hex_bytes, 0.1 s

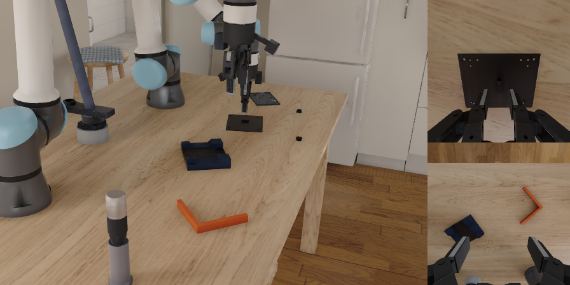R 64 358 1191, 0 100 0, -35 0 -94, 85. L 123 588 1709, 0 100 1, 9 -1 100, 31. Camera 658, 1 39 92, 100 -2 0

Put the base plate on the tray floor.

8008008008008008000087F3807849800800800A47
